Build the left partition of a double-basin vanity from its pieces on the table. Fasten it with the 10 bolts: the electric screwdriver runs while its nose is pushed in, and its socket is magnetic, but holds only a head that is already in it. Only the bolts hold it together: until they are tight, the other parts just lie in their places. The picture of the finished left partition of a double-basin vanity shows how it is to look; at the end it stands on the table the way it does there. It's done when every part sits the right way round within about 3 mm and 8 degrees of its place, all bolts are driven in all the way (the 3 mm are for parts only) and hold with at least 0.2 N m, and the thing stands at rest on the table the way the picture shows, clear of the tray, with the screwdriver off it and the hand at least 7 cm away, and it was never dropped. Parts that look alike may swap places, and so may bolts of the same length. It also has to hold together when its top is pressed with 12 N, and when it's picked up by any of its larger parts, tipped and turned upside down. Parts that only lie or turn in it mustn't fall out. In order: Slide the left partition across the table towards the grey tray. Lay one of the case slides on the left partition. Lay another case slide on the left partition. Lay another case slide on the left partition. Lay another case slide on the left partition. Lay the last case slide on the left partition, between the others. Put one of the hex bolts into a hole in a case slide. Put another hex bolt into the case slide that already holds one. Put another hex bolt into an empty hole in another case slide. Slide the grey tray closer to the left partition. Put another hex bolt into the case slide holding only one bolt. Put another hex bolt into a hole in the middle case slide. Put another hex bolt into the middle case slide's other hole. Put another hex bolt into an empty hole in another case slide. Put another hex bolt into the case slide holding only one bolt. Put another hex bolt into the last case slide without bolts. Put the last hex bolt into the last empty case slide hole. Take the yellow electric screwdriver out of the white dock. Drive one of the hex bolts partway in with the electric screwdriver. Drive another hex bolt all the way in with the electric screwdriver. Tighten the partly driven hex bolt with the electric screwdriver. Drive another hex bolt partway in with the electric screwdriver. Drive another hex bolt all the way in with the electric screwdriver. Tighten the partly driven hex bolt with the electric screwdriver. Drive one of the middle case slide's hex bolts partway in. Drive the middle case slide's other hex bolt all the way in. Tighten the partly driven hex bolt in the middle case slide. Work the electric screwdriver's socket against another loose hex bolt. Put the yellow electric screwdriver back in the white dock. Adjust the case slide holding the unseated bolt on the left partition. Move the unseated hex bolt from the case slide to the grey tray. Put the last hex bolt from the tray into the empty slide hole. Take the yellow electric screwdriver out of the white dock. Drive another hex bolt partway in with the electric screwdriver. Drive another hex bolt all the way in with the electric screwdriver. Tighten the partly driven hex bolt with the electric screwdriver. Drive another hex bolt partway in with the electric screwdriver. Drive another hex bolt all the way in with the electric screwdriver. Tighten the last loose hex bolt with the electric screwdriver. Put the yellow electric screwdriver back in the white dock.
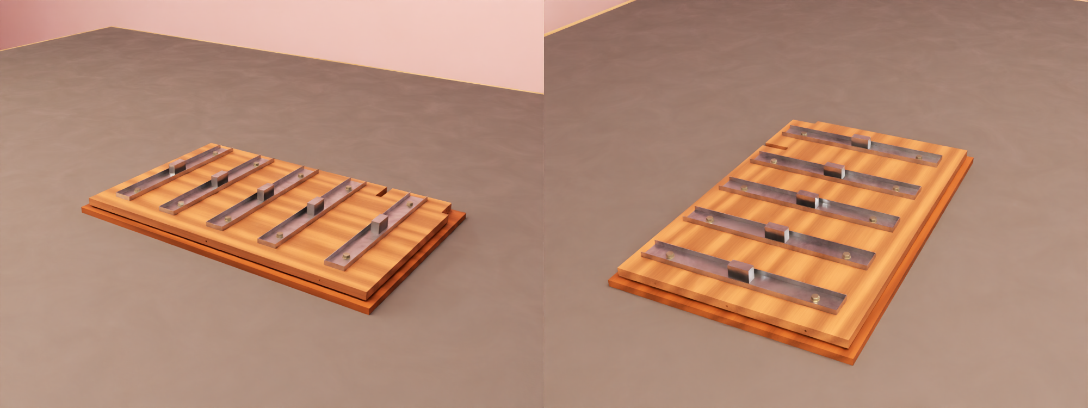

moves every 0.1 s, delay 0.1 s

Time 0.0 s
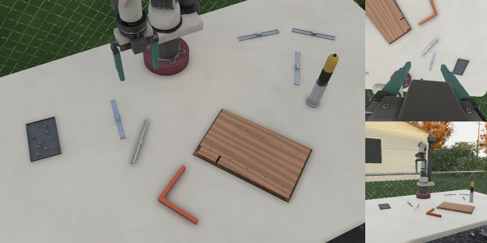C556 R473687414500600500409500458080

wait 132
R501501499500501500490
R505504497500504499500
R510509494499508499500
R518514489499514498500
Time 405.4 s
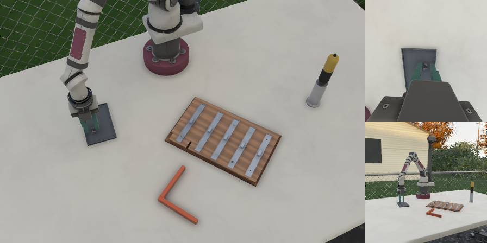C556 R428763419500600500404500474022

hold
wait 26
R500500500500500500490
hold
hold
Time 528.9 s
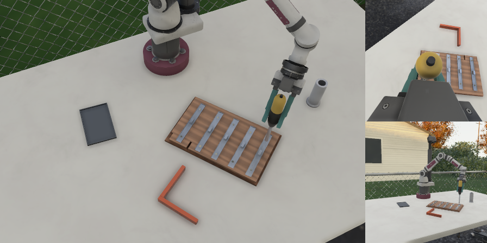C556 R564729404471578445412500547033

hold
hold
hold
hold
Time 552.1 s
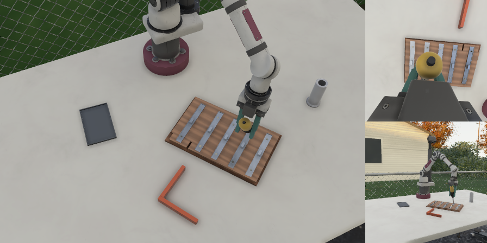C556 R546740402492599485413500549033

hold
R500499501499500500500
R502498503497500501500
R503497505495500503500
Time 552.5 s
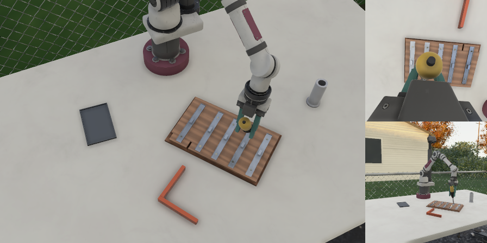C556 R546740402492598484413500549033

R504496506494500504500
R504496507494500504500
R504496507493500504500
R504496508493500504500
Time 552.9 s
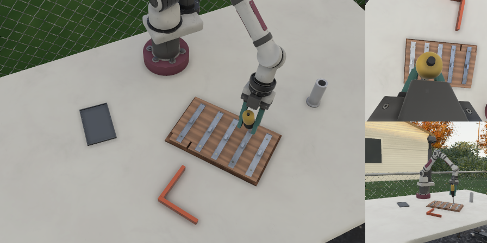C556 R548738405485595473413500549033

R505496508492500504500
R505497508492500504500
R505497508493501504500
R505497508493501504500
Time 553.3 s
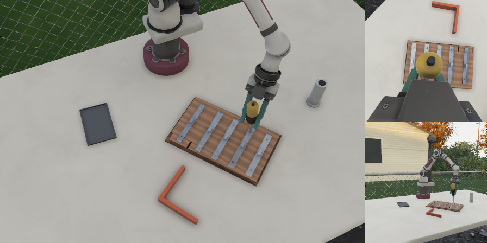C556 R550736408479590462413500549033

R505498508492500504500
R505498508493500504500
R505499508493500504500
R505500507494500504500
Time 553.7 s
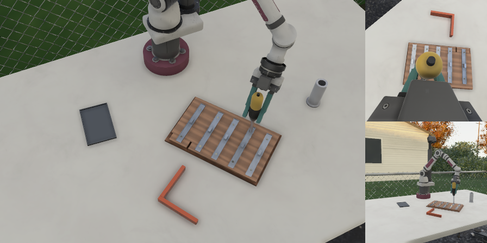C556 R551734411473584453413500549033

R504499507494500503500
R503500506495501502500
R502500504497500501500
hold
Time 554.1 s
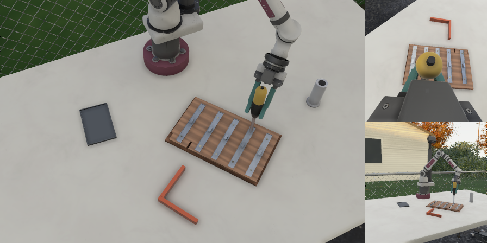C556 R553734414469578446413500549033

R501501500500500500500
hold
hold
hold
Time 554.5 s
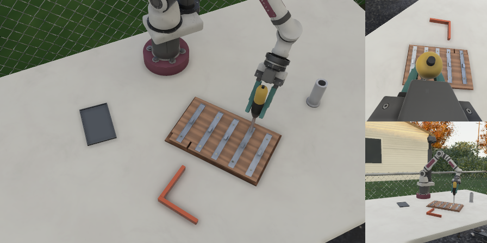C556 R553734414469578445413499549033

hold
R500502500
R500503500
R500504500
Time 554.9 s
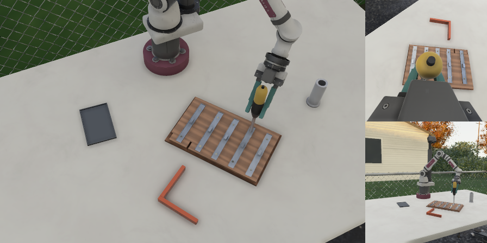C556 R553734415469578445413500549033

R500504500
R500504500
hold
hold
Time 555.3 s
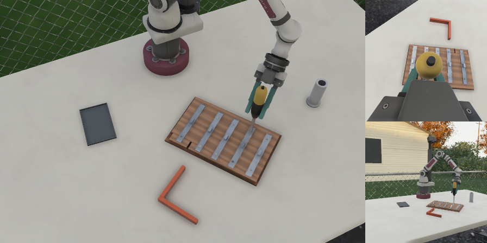C556 R553734415469578445413500549033

hold
hold
hold
hold
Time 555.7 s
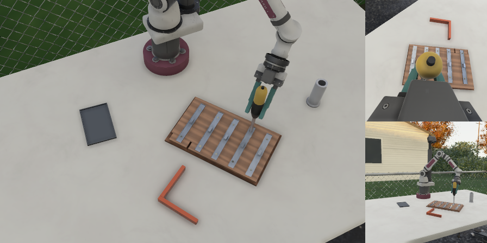C556 R553735415469578445413500549033

hold
R500501500501499499500
R501498499501497499500
R501497500500497499500
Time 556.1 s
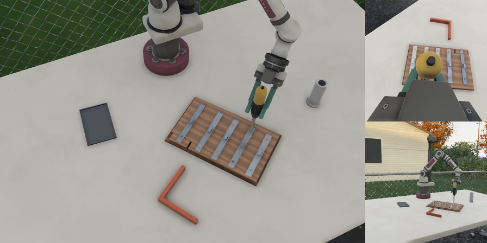C556 R553734414470578445412500548033

R501498500500498499500
R501497500
hold
R500496500
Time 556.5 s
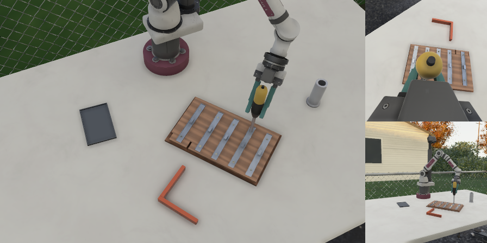C556 R553733414471578444411500546033

hold
R500497500
R500496500
R500493500
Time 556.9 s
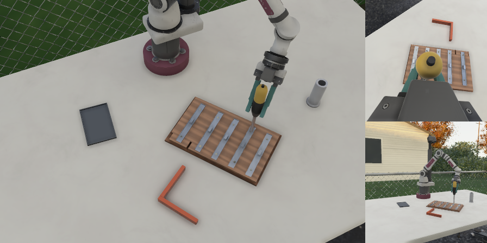C556 R553732414472578444411500546033

R500490500
R500489501
R501490504
R501492505
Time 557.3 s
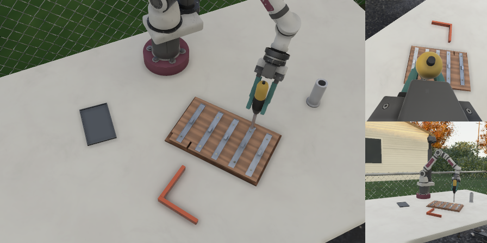C556 R553728415472578444411500546033

hold
hold
hold
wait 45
R500499498
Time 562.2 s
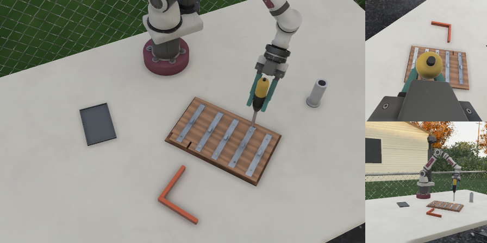C556 R554727416472578444411500546033

R497498494
R492497487
R488497477500501500500
R484499469
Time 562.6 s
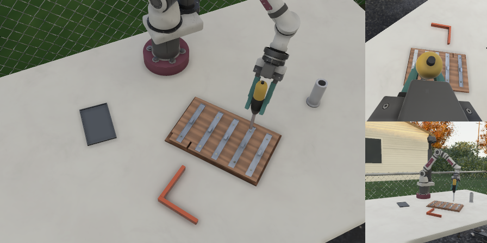C556 R551727411471578445411500546033

R480501463500502500500
R478503461
R478504464499501500500
R480505470499501500500
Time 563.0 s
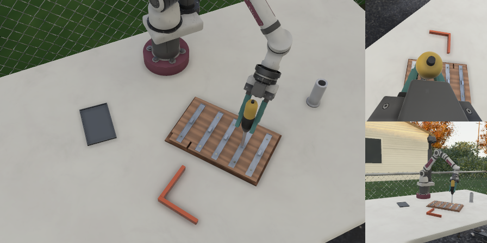C556 R542728394470579446412500548033

R485505477
R491504485
hold
hold
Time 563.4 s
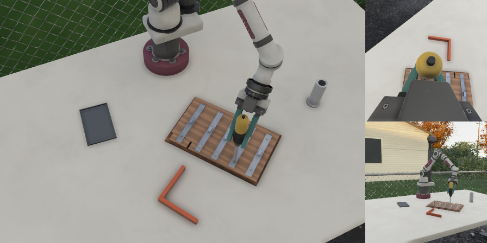C556 R537730387470578446413500549033

R501499500
hold
hold
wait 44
R501501499
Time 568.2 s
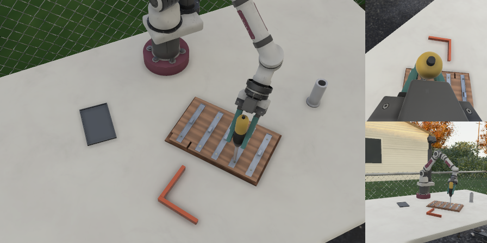C556 R537730387470578446413500549033

R502503498
R502505499
R501505500
R500504500
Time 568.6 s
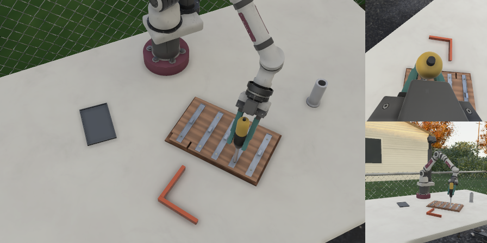C556 R538732386470578446413500549033

R500502500
R501501500
hold
R500500499
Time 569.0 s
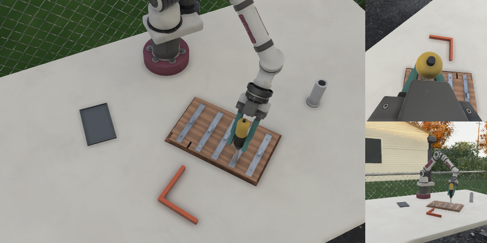C556 R538733386470578446413500549033

hold
R499499500
R499499500
R499499499
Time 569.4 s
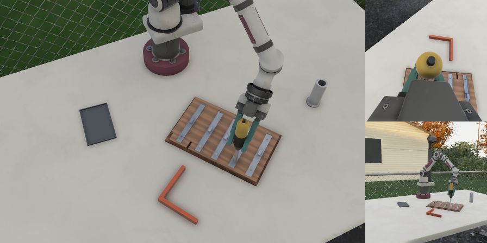C556 R538733386470578446413500549033

R498499500
hold
R498500500
R498500501
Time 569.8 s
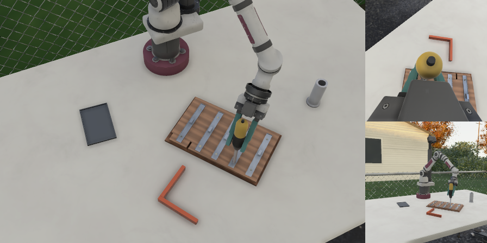C556 R537733386470578446413500549033

R498499502
R499499501
R500499499
R501499499
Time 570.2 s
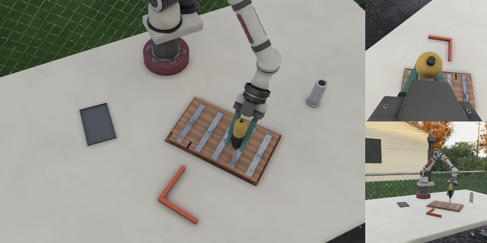C556 R537733386470578446413500549033

R502499499
R500500496502500499500
R497501493506500497500
R495501492508500495500
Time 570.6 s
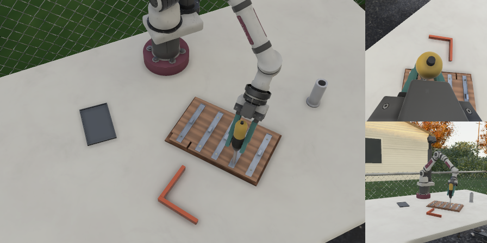C556 R537734385470580448413500549033

R496501492508500495500
R496502492507500496500
R495503492507500495500
R495503492507500495500
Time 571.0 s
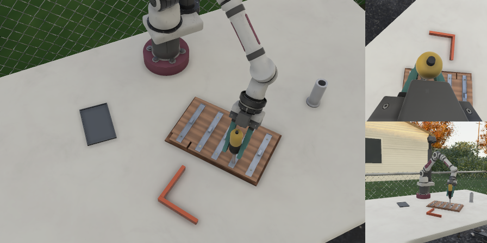C556 R535735381476588458413500549033

R496503492507500496500
R496503492508499496500
R496504492507500495500
R496504493507500495500
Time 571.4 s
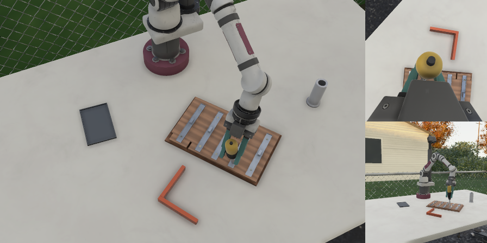C556 R532737377483594471413500549033

R496504493508500495500
R496504493507500496500
R497504495505500497500
R497503496504500497500
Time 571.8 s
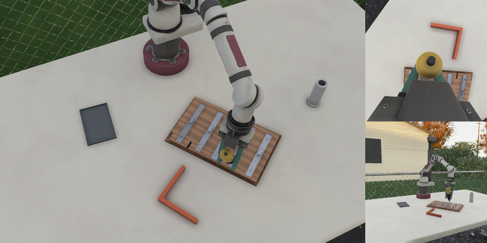C556 R531739375490598482413500549033

R498502496503500497500
R499502498502500498500
hold
hold
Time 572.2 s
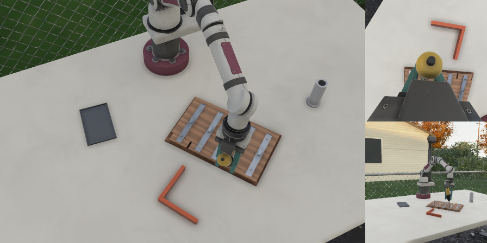C556 R530740374492599486413500549033

hold
hold
R500499500
hold
